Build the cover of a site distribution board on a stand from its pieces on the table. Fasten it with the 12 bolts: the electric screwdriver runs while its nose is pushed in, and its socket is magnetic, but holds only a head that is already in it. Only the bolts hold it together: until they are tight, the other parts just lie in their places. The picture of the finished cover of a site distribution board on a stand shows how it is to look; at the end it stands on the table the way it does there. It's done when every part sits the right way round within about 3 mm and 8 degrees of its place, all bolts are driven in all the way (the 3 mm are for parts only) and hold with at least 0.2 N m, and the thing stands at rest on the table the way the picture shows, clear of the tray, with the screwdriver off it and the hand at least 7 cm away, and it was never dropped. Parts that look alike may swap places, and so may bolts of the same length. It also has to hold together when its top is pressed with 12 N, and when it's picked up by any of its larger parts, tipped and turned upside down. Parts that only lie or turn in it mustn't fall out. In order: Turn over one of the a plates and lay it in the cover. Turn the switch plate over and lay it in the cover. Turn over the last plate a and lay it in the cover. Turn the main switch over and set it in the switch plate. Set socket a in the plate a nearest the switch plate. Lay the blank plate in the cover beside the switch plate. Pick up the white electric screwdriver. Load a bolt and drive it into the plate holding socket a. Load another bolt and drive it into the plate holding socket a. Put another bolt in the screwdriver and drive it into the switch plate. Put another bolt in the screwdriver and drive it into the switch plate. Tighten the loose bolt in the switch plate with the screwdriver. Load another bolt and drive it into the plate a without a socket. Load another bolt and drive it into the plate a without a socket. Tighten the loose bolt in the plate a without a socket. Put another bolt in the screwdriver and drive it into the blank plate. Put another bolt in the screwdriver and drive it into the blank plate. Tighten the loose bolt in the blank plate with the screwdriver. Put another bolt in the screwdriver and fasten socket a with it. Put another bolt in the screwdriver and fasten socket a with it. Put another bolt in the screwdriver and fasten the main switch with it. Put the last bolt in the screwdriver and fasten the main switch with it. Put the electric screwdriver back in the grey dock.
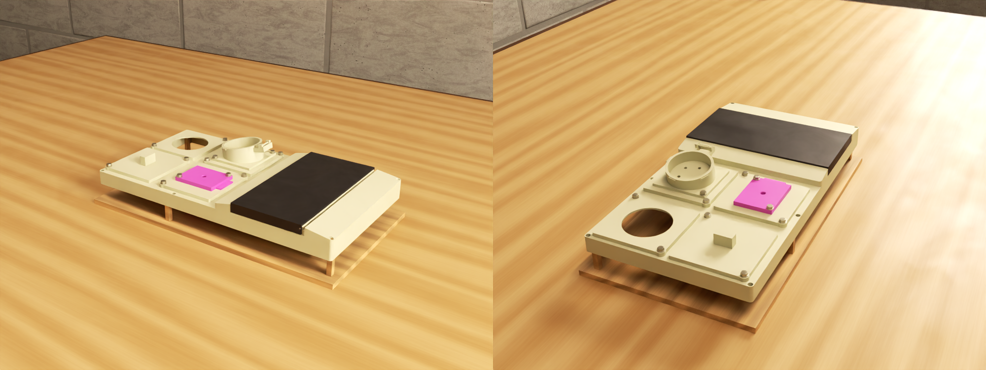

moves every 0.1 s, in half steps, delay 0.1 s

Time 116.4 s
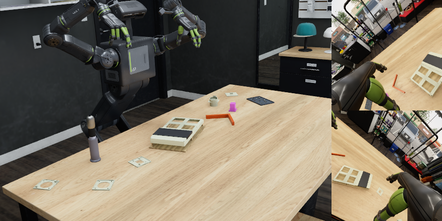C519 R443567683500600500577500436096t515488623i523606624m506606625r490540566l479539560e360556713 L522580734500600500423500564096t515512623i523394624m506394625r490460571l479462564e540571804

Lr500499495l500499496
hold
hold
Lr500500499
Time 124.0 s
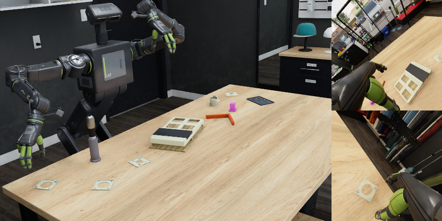C519 R366663584500600499473499404084t515497624i523596626m506596625r490540566l479539559e327598669 L490580706500600500423500564096t515512623i523394624m506394625r490460566l479461560e509571776

R542530469
R531520481
R520510490
hold
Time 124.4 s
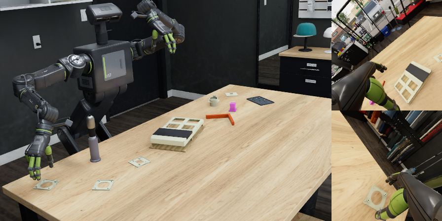C519 R373669579500600499473499404084t515497624i523596626m506596625r490540566l479539559e335605665 L490580706500600501423500564096t515512623i523394624m506394625r490460566l479461560e509571776

hold
R499496503
hold
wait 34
R498500501
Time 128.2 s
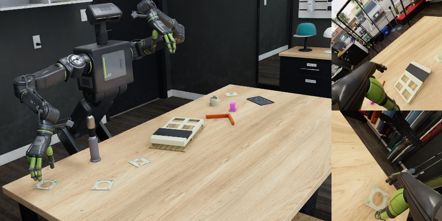C519 R373669579500600499473499404084t515497624i523596626m506596625r490540566l479539559e335605664 L490580706500600501423500564096t515512623i523394624m506394625r490460566l479461560e509571776

R498506501t500504500i500497500m500497500
R498516501t500504501i500499500m500498500
R497526502500498500500t500508501i500497500m500496500r500501498l500500498
R497530502t500512501i500495501m500494500r500500497l501500497
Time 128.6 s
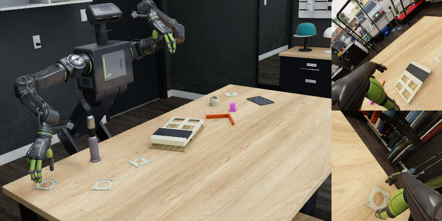C519 R373672578500600499473499404079t515500625i523595626m506594625r490540566l479539559e335606664 L490580706500600500423500564096t515512623i523394624m506394625r490460566l479461560e509571776

R498528504t500511500r500500497
R499522503t500495499i500500499m500501500r500500502l500500502
R499518503r500500502l500500502
R498512501i500503499r500500502
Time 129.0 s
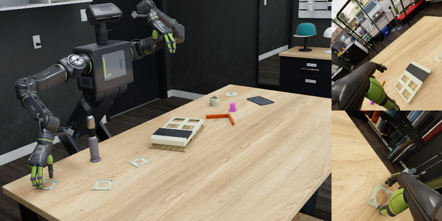C519 R372679578500600499474499403073t515504625i523592625m506592625r490540565l479539559e336608664 L490580706500600501423500564096t515512623i523394624m506394625r490460566l479461560e509571776

R498508501r500500501l500500501
R501504502
R502502503
hold
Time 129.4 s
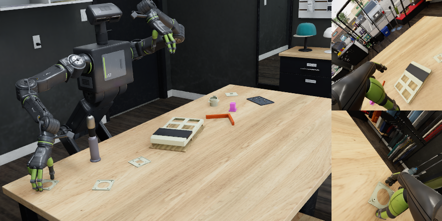C519 R372680578500600499474499403077t515501624i523593625m506593625r490540566l478539560e337609664 L490580706500600500423500564096t515512623i523394624m506394625r490460566l479461560e509571776

Rt500504500i500496500m500496500
Rt500505500i500494500m500495500
hold
Rt500505500i500494500m500495500
Rt500505500i500494500m500495500
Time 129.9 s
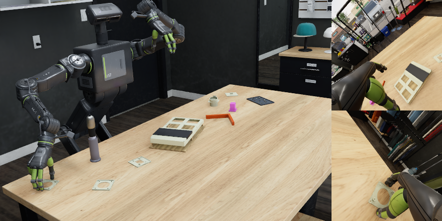C519 R372680578500600499474499403070t515503624i523588625m506589625r490540566l478539560e337609664 L490580706500600500423500564096t515512623i523394624m506394625r490460566l479461560e509571776

Rt500505500i500494500m500495500
Rt500501500i501500500m500495500
Ri500501500m500495500
Rt500505500i500498500m500499500
R499498503t500510500i499495500m500498499r500500498l500500498
R499496503r500500497
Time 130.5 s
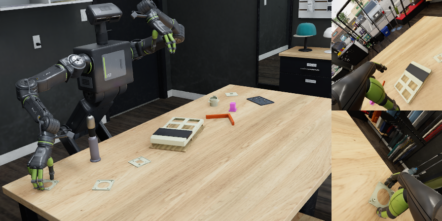C519 R372680578500600499474499403063t515505624i524584625m506584625r490540566l479539560e337609664 L490580706500600501423500564096t515512623i523394624m506394625r490460566l479461560e509571776

Ri500496500m500496500r500500497l501500497
R499496503t501509500i500495500m500496500r500500497
Rt501508500i500494500m500495500r500500497l501501498
R499496503t501508500r500500497l500500498
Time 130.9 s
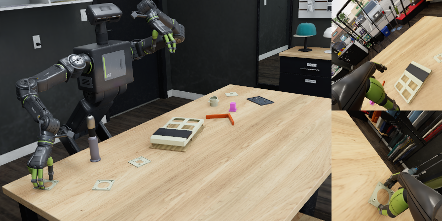C519 R372680578500600499474499403053t515512624i523579625m506582625r490540562l479539557e337609664 L490580706500600500423500564096t515512623i523394624m506394625r490460566l479461560e509571776

R499494503t501509499i500495499m500494499r500500497l500500498
R500494504t501510499l500500498
R500492504r500501497l500501498
R499490503l500501498
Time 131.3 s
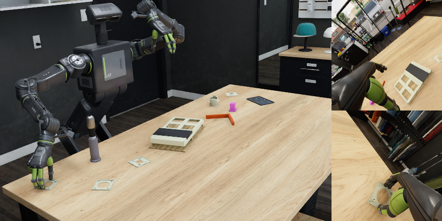C519 R372679579500600499474499403053t515512624i524579625m506581625r490540559l479540554e336609664 L490580706500600501423500564096t515512623i523394624m506394625r490460566l479461560e509571776

R498488501l500501498
R498488501r500501499
Rl500501499
R499494503r499501499
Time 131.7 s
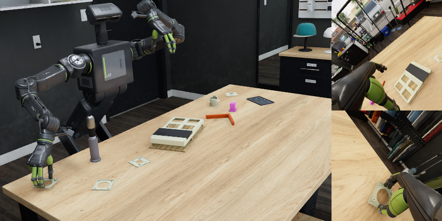C519 R372678578500600499474499403053t515512624i524579625m506581625r490541557l479541552e336608664 L490580706500600500423500564096t515512623i523394624m506394625r490460566l479461560e509571776

Rr499501499
hold
Rr500501499
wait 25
R499494503 L501506506494500501500
R499492503 L505518509485498507500t500495501i500506501m500505500e522514524
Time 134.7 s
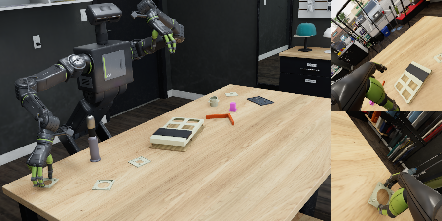C519 R372678578500600499474499403053t515512624i524579625m506581625r490543556l478542551e336608664 L490580706500600500423500564096t515512623i523394624m506394625r490460566l479461560e510572776

R501482502 L510536513472498512500e539532549
R501472502 L513550518461498517500t500495501m500505500
R504462502 L515566521453496522500t500495501i500502500m500501500
R508454505502500499500 L516576523446496524500t500498500i501500500m500502500
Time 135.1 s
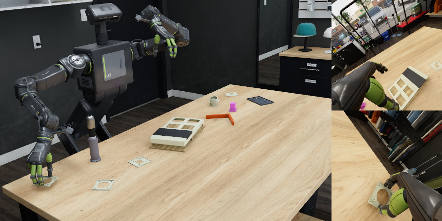C519 R372674578500600499474499403053t515512624i524579625m506581625r490543556l478542551e335607664 L492589707490597476422507562092t515507624i523401625m506399625r490460566l479461560e520586790

R518452510505500497500 L515586524443496526500
R531454516509500495500 L514588522441496527500t500501500
R546462521511498495500 L514586519443496526500
R558468525513498494500 L517584520445496525500e475628616
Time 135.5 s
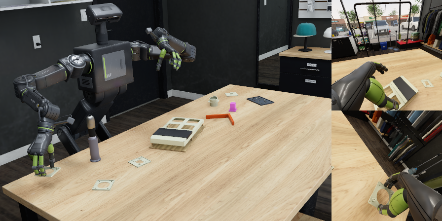C519 R377664581502600503474504404053t515512624i524579625m506581625r490543556l478542551e336606664 L495607710475575438417517554090t515506624i524400625m506401625r490460566l479461560e524616813

R559474527515498493500 L517578520446496524500
R552474527515500493500 L517572520448496522500
R549476526515500493500 L515572517450496521500
R552476524513498494500 L513572510452496520500
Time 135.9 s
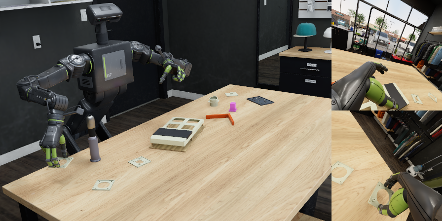C519 R390659587507599514475516404053t515512624i524579625m506581625r490543556l478542551e342608661 L498623713468540414412522543090t515506625i524400625m506401625r490460566l479461560e512640834

R557478524513498494500 L510570505453496519500
R561474526515498493500e537500484 L507564496459496518500
R560470529517498494500 L503554486469496514500
R563470530517498494500 L496536479479498511500
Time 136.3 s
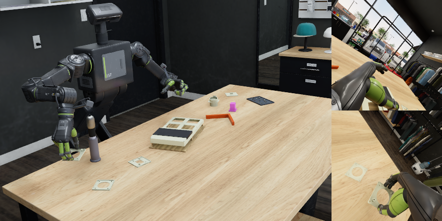C519 R402654592511596525478527406053t515512624i524579625m506581625r490543556l478542551e350609658 L500636712466506406409522534090t515506625i524400625m506401625r490460566l479461560e488663837

R562474532516500492500 L494516475488498507500
R560476536516500492500 L495504480
R555480539516498492500 L495500489
R554480542518498491500
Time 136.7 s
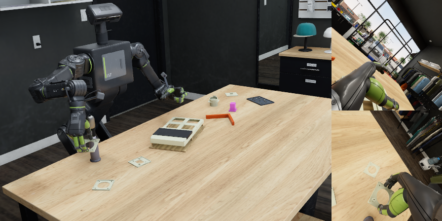C519 R416649600516591537480540411053t515512624i524579625m506581625r490543556l478542551e358609655 L499639707467498406407521532090t515506625i524400625m506401625r490460566l479461560e482668832

R556480541518498491500
R561480542518498491500
R561480542518498491500
R561478545519498493500
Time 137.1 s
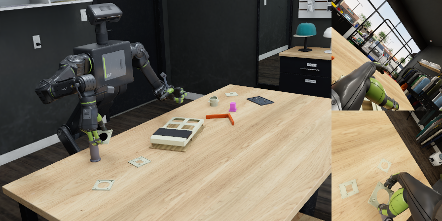C519 R429645609521584550484553417053t515512624i524579625m506581625r490543556l478542551e367610654 L499639707467498406407521532090t515506625i524400625m506401625r490460566l479461560e482668831

R560478548519498493500
R557480547518498491500
R557484547518498491500e532498499
R555486548518498491500
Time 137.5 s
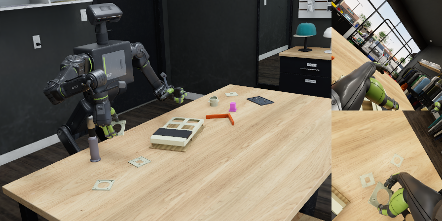C519 R442641619525575561489565425053t515512624i524579625m506581625r490543556l478542551e375610653 L499639707467498405407521532090t515506625i524400625m506401625r490460566l479461560e482669831

R555486551520500490500
R550486554520500490500 L499498503
R543486555519498493500
R543488555519498493500
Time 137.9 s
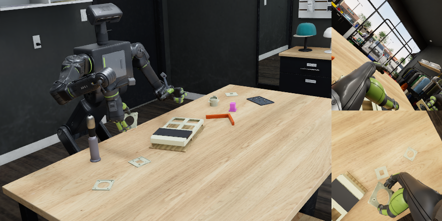C519 R453638631529563572494576435053t515512624i524579625m506581625r490543556l478542551e381612654 L499639707467498406407521532090t515506625i524400625m506401625r490460566l479461560e482669831

R549490557518498491500
R548492555518498491500
R548494555520498490500
R547494558520498490500
